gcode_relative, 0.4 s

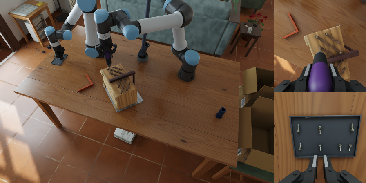R 277 -680 47, -1 -1 -100, -100 -9 1, 11. L 422 -108 367, 0 0 -100, -50 87 0, 35. Camera 1204 375 1169, -57 -20 -80, -34 94 0

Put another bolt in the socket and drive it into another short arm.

T2 G91 G1 X0.0 Y0.0 Z-0.5 A0.0 B0.0 C0.0 S25.7
